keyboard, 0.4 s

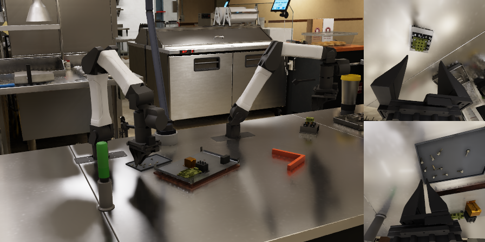R -167 516 1332, 2 100 -1, 74 -1 68, 9. L 600 425 1771, 6 99 10, 43 -12 89, 74. Camera 1307, 0 26 96, 100 2 0

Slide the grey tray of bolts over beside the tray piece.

R> a1 f3
